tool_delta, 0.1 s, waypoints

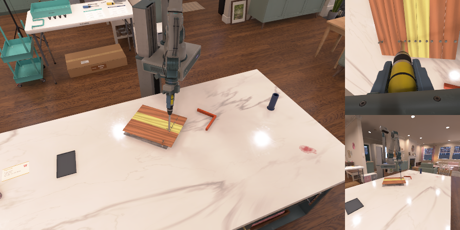R -23 847 934, -7 93 -35, 41 35 85, 32. Base. Camera 1047, -1 70 71, 100 1 0

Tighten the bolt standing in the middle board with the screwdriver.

R488473495481505498490 B500500500
